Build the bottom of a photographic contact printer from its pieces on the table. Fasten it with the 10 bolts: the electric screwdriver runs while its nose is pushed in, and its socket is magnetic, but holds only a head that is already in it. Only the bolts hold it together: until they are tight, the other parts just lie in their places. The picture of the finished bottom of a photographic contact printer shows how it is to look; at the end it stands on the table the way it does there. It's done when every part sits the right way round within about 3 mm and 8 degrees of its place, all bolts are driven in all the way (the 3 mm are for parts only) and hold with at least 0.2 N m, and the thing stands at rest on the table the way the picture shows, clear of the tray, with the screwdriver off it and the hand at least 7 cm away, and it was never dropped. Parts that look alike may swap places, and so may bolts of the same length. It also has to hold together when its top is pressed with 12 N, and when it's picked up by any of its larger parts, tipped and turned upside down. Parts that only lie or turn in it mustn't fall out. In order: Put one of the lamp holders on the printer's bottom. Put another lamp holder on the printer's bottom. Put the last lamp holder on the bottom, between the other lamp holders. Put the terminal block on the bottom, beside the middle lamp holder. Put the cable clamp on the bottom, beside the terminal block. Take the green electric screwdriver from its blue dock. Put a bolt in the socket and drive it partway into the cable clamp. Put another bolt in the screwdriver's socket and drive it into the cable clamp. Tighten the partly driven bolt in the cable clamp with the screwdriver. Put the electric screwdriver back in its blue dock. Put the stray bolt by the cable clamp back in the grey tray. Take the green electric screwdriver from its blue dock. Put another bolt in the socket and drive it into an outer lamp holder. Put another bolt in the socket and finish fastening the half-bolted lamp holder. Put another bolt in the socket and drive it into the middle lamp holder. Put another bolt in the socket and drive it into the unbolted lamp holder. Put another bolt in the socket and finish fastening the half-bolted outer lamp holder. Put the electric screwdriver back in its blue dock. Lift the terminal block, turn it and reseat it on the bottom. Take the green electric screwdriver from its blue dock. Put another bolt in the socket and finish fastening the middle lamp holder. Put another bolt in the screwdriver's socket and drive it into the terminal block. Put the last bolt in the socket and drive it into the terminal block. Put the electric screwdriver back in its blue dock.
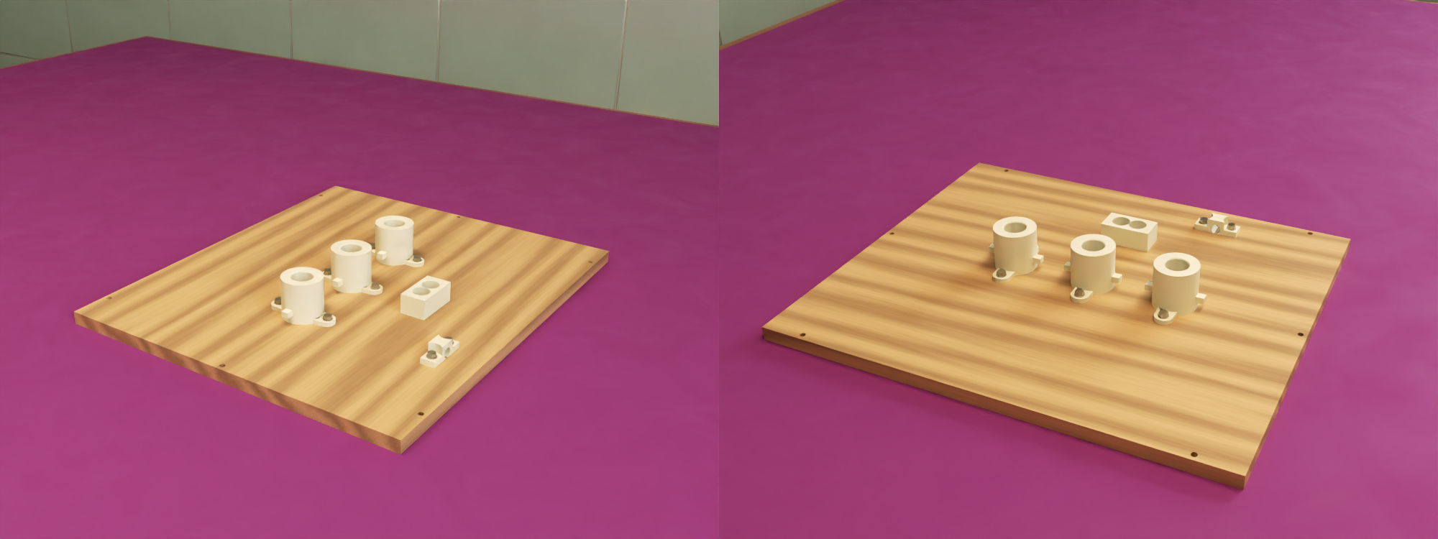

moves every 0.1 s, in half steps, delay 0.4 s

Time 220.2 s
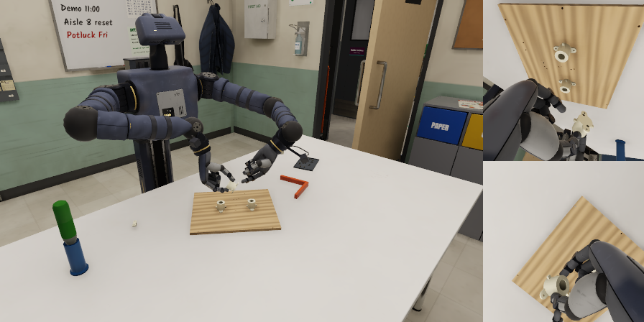C523 R487617472584554497446583484013t514527624i515566625m507545563r489543556l478542551e393555442 L503613479416524451506415448026t515482624i515424625m507457574r490460566l478461560e535577568

R512500523536542531500 L540472533449536479500
R513518520536542531500 L538474534450536477500
R513534520536542531500e540528515 L537476537450534474500e512492545
R511548521535542529500 L534480539452534473500
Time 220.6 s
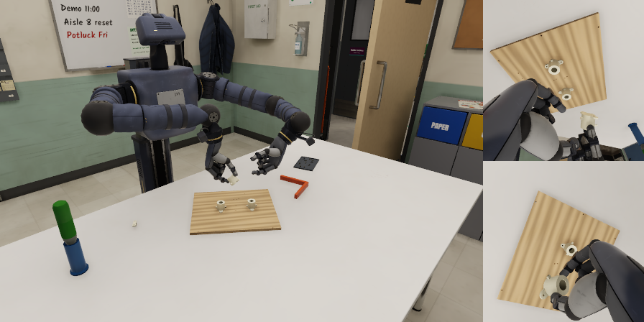C523 R489613477568572490431568522013t514527624i515566625m507545563r489543556l478542551e404553445 L511606486408516464488402485026t515482624i515424625m507457574r490460566l478461560e539577578

R513554520535544529500 L532480540453534470500
R514558518534542527500 L529482539456536467500
R512562514532536526500 L528484537459536465500
R508560512524530521500 L525488539460536462500
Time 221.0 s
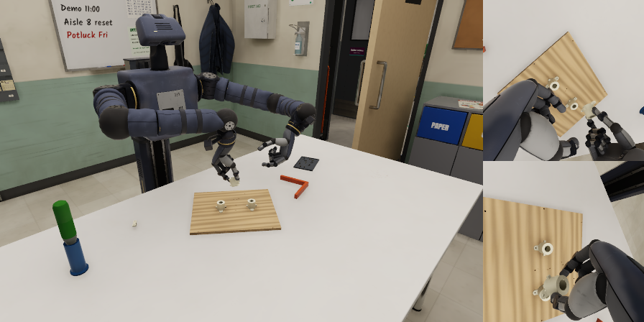C523 R491619481547588494431541560013t515527624i515566625m507545563r489543556l478542551e413557449 L519601494404523482472408527026t515482624i515424625m507457574r490460566l478461560e541577587

R506558511519522515500e513540516 L524492542463536459500
R504550507512514510500 L520494544464536458500
R500542504505508504500 L519494544466536457500
R499532503 L517498545468538456500
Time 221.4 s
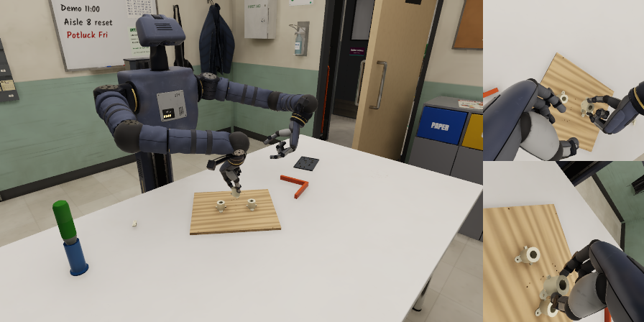C523 R493631485527596506447510584013t515527624i515566625m507545563r489543556l478542551e419569453 L526599503410543496464430562026t515482624i515424625m507457574r490460566l478461560e542576596

R500522500 L516498548472538456500
R502512499 L514502549476538454500
L513508552480538452500e492482558
L509512552483538450500
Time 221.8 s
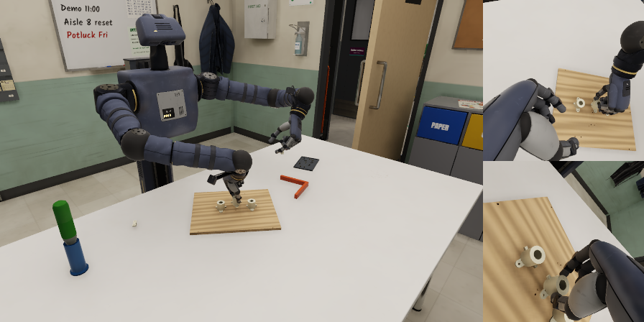C523 R493642487522597510455501589013t515527624i515566625m507545563r489543556l478542551e422576456 L531599512428569504467461586026t515482624i515424625m507457574r490460566l478461560e542575607

L509512552482538448500
L507512548484536452500
L504512543487532457500
L504510534490526467500
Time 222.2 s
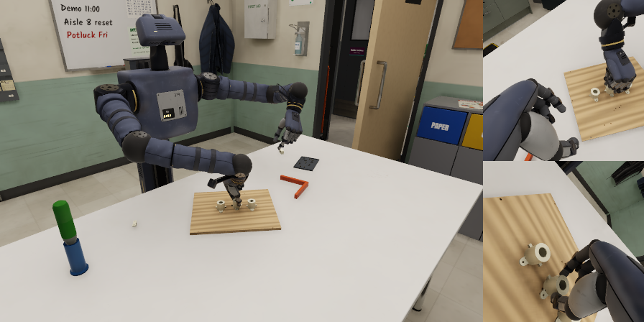C523 R493644487522597510455501589013t515527624i515566625m507545563r489543556l478542551e422578456 L536601523458591506484486598026t515482624i515424625m507457574r490460566l478461560e541572619

L504508525493518479500
L503504514496510488500
hold
L498500501
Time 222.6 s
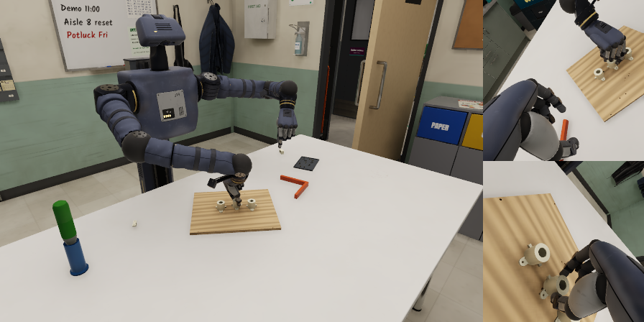C523 R493644487522597510455501589013t515527624i515566625m507545563r489543556l478542551e422578456 L538604533492600502507498600026t515482624i515424625m507457574r490460566l478461560e537569632

L497500499500500500500
hold
L500500500
Rt501512497
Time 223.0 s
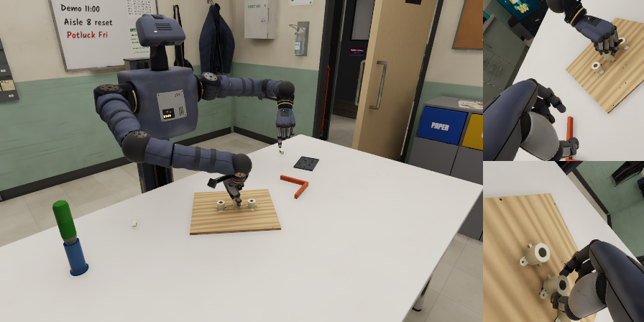C523 R493644487522597510455501589013t515527624i515566625m507545563r489543556l478542551e422578456 L539604535500600500513500599026t515482624i515424625m507457574r490460566l478461560e535568637

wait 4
R498500501503500501500
R498502501
R499506503503500501500
R499506503
R500506500
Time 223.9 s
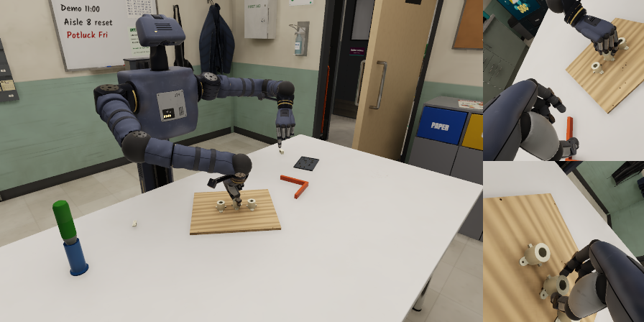C523 R493644487522597510455501589013t514527624i515566625m507545563r489543556l478542551e422578456 L539604535500600500513500599026t515482624i515424625m507457574r490460566l478461560e535568637

R500506500
R500504500
hold
Ri502489498
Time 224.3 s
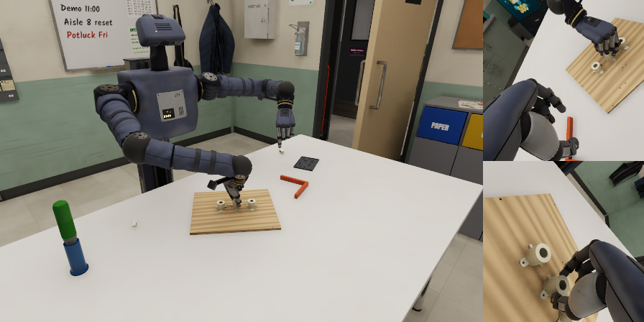C523 R493645487522597512455499589013t514527624i515566625m507545563r489543556l478542551e422579457 L539604535500600500513500599026t515482624i515424625m507457574r490460566l478461560e535568637

hold
hold
hold
hold
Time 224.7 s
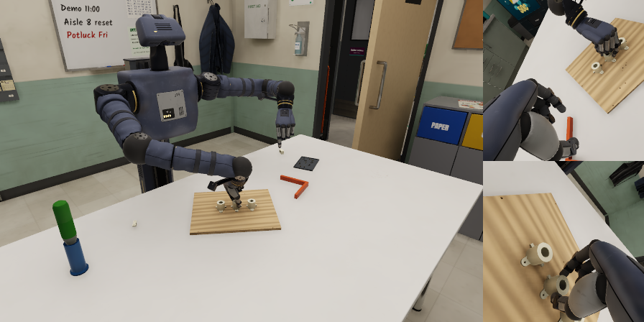C523 R493646487522597512455499589013t514527624i515566625m507545563r489543556l478542551e422580457 L539604535500600500513500599026t515482624i515424625m507457574r490460566l478461560e535568637

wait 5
R500500500
Rt501508498i501492498
R500498500t500502500i500498500
Rt500499500i500501500
R500500500t500498500i500502500
Rt500497500i500503500
Rt500496500i500504500m500500501r500500501
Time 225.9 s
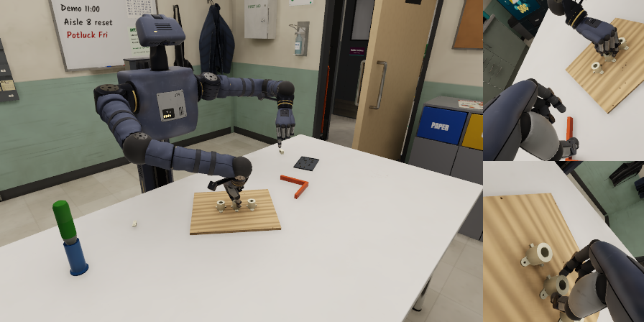C523 R493646487522597512455499589014t515527624i515567625m507545563r489543556l478542551e422579457 L539604535500600500513500599026t515482624i515424625m507457574r490460566l478461560e535568637

Rt500495500i500505500m500499505r501497503l500499501
Rm500499506r500498506l501498505
Rm500500506r500499504l500499504
Rm500500506r500500503l500499503
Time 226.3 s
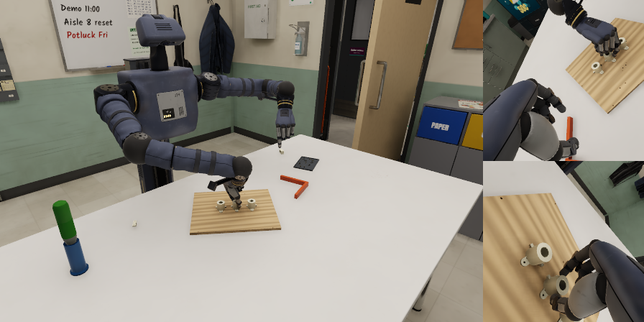C523 R493646487522597512455499589017t514525624i515569625m507545563r489543556l478542551e422579457 L539604535500600500513500599026t515482624i515424625m507457574r490460566l478461560e535568637

Rt501499500m500500505r500500502l500499504
Rr500500502l501499504
Rr500500502
Rr500500502
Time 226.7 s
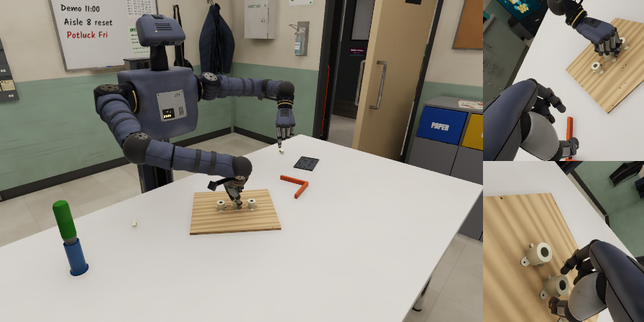C523 R493646487522597512455499589024t514520624i515574625m507544569r490540561l478540555e422579457 L539604535500600500513500599026t515482624i515424625m507457574r490460566l478461560e535568637

Rr500500502l500500501
Rr500500502
hold
hold
hold
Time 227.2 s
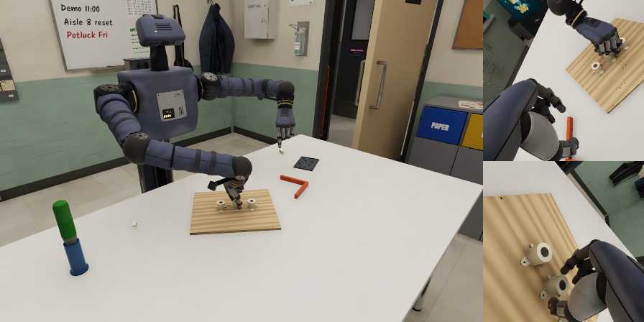C523 R493646487522597512455499589025t515519624i515574625m507544574r490540565l479539559e422579457 L539604535500600500513500599026t515482624i515424625m507457574r490460566l478461560e535568637

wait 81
R500496500 L500496504t500501500
R498490501 L502490512499498498500
R497482499 L504480525i500499500
R494472497501502502500e493480490 L506466542501496497500
R486462491501506502500 L510454558500494496500t500502500i500498500
R474458480499514503500 L512442570499492494500
R459458469500524504500 L511438578501492493500t500502500i500498500
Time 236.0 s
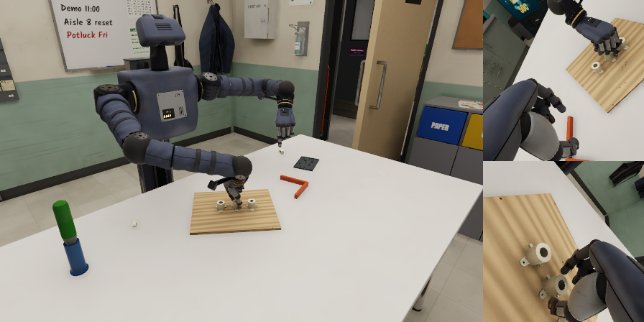C523 R493645487522597512455499589025t515519624i515574625m507544574r490540566l479539560e422579457 L539604536501600500513500599027t514482624i515424625m507457574r490460566l478461560e534567638

R443464455502536508500 L509440583502492495500
R431470446503546510500e401476457 L509450588502492495500t501501500
R424474440503552510500 L510464589501492493500
R422476437503554510500 L513476595501490493500
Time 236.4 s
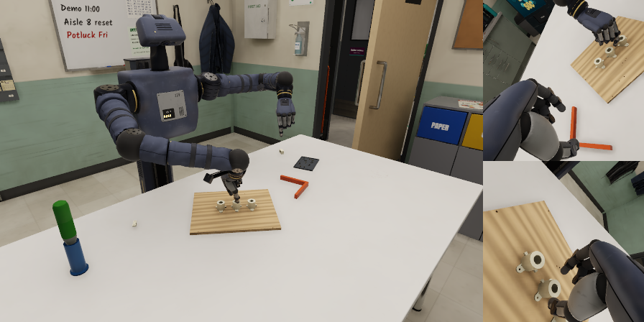C523 R490638485521597511459499591025t515519624i515574625m507544574r490540566l479539560e418575453 L542594548504600499508501600029t514484624i515422625m507457574r490460566l478461560e529560648

R421474435503554510500e387476482 L516486600501490493500
R423474434501554511500 L515494603503490492500e408468552
R422476432502554512500e395474498 L514502601502490490500
R422482432502554512500 L513514595501490493500e417502536
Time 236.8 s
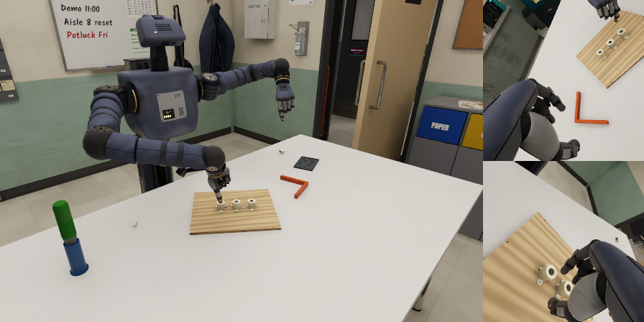C523 R477631474518598505490496599025t515519624i515574625m507544574r490540566l479539560e398570444 L544584566509600500502500600031t515485624i515421625m507457574r490460566l478461560e515550662

R424476431501554511500e402474510 L513526586501492493500
R427482437501550511500 L510548576502492495500e440510520
R437480445502544508500 L511566564502494495500
R448486457502536508500 L512584557502494495500
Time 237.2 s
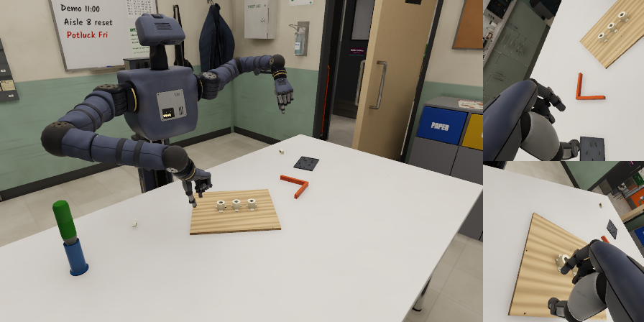C523 R459626460511599501531496595025t515519624i515574625m507544574r490540566l479539560e374566442 L547582588515599501495500600031t515485624i515421625m507457574r490460566l478461560e495543674

R464492469501526506500 L509590552
R479492482500516504500 L507590548501496497500
R490496494 L506592546500494496500
L504594547502494495500
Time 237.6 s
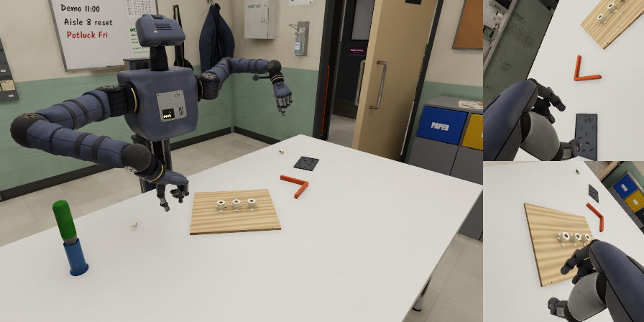C523 R444621446504600499563498577025t515519624i515574625m507544574r490540566l479539560e355560445 L550591604520598502489500599031t515485624i515421625m507457574r490460566l478461560e482544679

L507594548502494495500
L507590544500496496500
L509580538501496497500
L507564530501498497500
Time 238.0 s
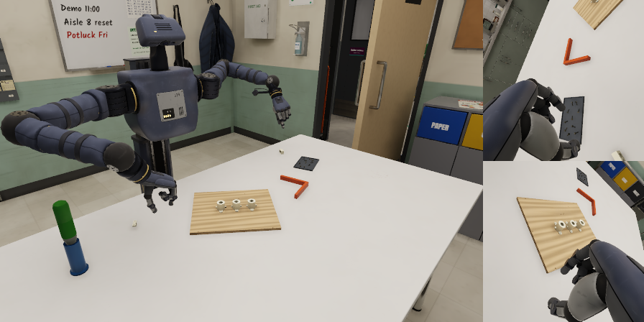C523 R438620442501600500573500568025t515519624i515574625m507544574r490540566l479539560e349560447 L552611615522598503486500599031t515485624i515421625m507457574r490460566l478461560e477548680

L505544522501498497500
L501528515
hold
hold
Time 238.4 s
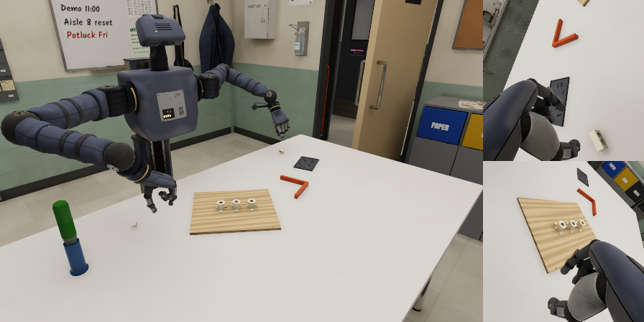C523 R438620442500600500573500568025t515519624i515574625m507544574r490540566l479539560e349560447 L553630624525597504482500598031t515485624i515421625m507457574r490460566l478461560e476554681

hold
hold
L500500500
hold
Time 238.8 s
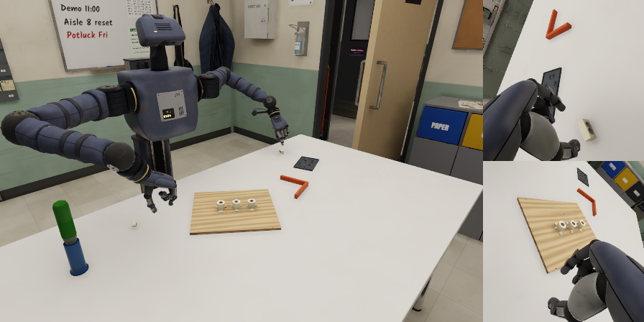C523 R438620442500600500573500568025t515519624i515574625m507544574r490540566l479539560e349560447 L554637627526597504481500598031t515485624i515421625m507457574r490460566l478461560e476557681

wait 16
L503510501
L505520504
L507530505500502500500
R500500500 L509538504
L510542502501502497500
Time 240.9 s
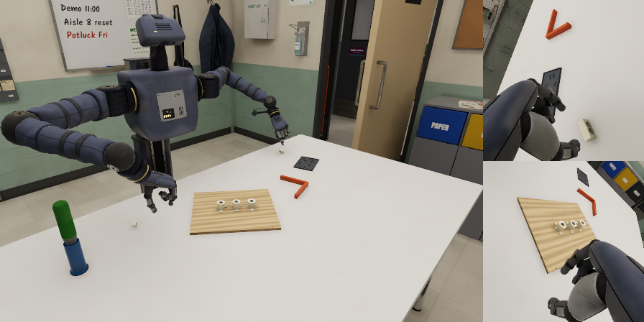C523 R438620442500600500573500568025t515519624i515574625m507544574r490540566l479539560e349560447 L554637627526597505481500598031t515485624i515421625m507457574r490460566l478461560e476557681

L508542503
L505534502
L503522501
L500512500
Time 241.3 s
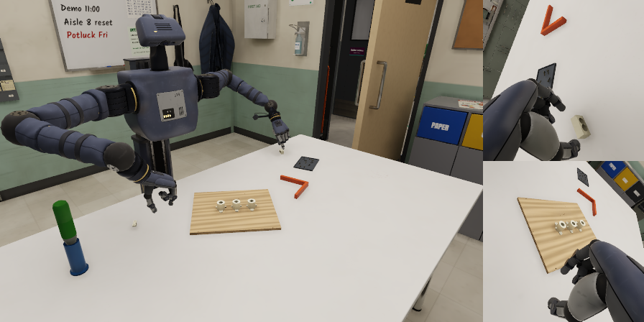C523 R438620442500600500573500568025t515519624i515574625m507544574r490540566l479539560e349560447 L556644628526597504482500598031t515485624i515421625m507457574r490460566l478461560e479560681

L500506500
hold
hold
L500500500t500496500i500503500
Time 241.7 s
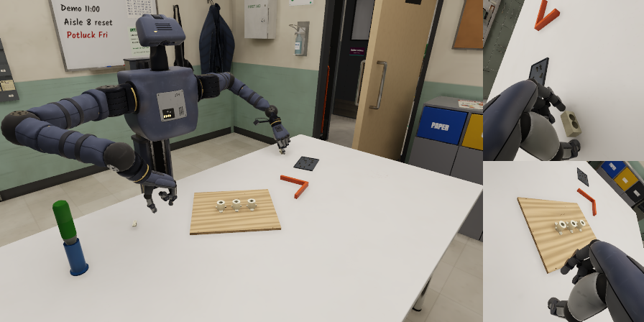C523 R438620442500600500573500568025t515519624i515574625m507544574r490540566l479539560e349560447 L557651628527596505483500598031t515485624i515421625m507457574r490460566l478461560e481564680

Lt500495500i500510500
Li500505500
Lt500496500i500505500
Li500503500
Lt500497500
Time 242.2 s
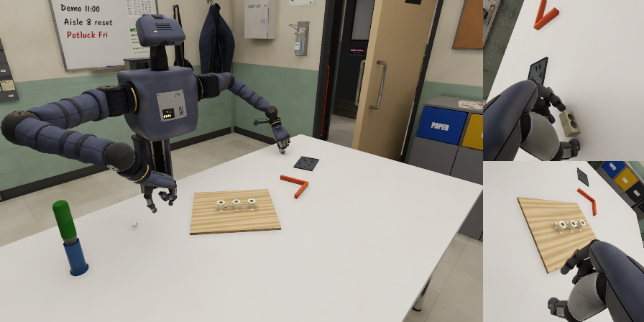C523 R438620442500600500573500568025t515519624i515574625m507544574r490540566l479539560e349560447 L557651628527596505483500598028t515483624i515423625m507457574r490460566l478461560e481564680

Lt500497500
Lt499500500i500502500
Lt500495499i501507498m500500499r500500499l500500499
Lt501490498i502512497m500500497r500500497l501500497
Lt501488498i501512497
Lt501487498m500500497r500500497l501499497
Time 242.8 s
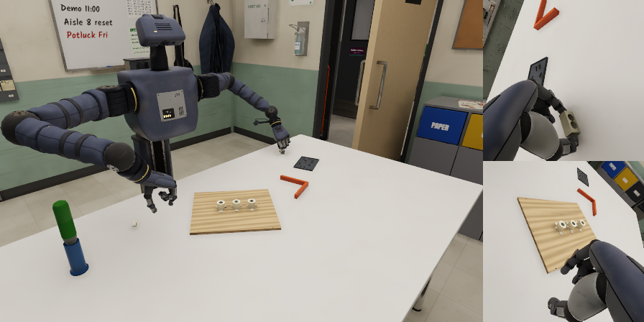C523 R438620442500600500573500568025t515519624i515574625m507544574r490540566l479539560e349560447 L557651628527596505483500598020t515478624i515430625m507457574r490460566l478461560e481564680

Li501511498m500500497r500500497l501500497
L500494500m500500497r500500497l500500498
L500488500i502512497m500500497r500500497l500500498
L500480500m500500497r500500497l500500498
